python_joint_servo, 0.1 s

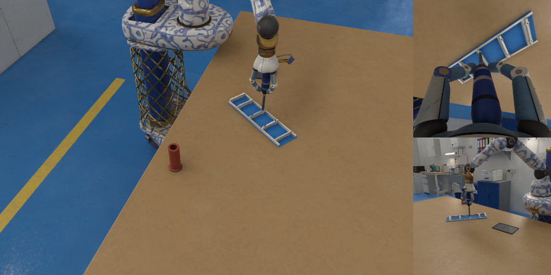R joints 27 45 -20 86 20 48 45, 481 -354 131, 7 -4 -100, -15 -99 3, 23, tips 0 -20 144, 18 10 144, -16 10 144. Torso joints 536. Base. Camera 669 -1550 1056, -24 67 -71, 94 33 -1
arm.servo_j([0.477, 0.781, -0.346, 1.498, 0.341, 0.845, 0.778])
arm.gripper.move(0.023)
arm.move_thumb(0.000, -0.020, 0.144)
arm.move_index(0.018, 0.010, 0.144)
arm.move_middle(-0.016, 0.010, 0.144)
torso.move(0.536)
base.move(0.000, 0.000, 0.000)

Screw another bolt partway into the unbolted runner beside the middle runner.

arm.servo_j([0.476, 0.792, -0.351, 1.465, 0.334, 0.892, 0.789])
arm.gripper.move(0.010)
arm.move_thumb(0.000, -0.019, 0.145)
arm.move_index(0.014, 0.008, 0.143)
arm.move_middle(-0.012, 0.007, 0.143)
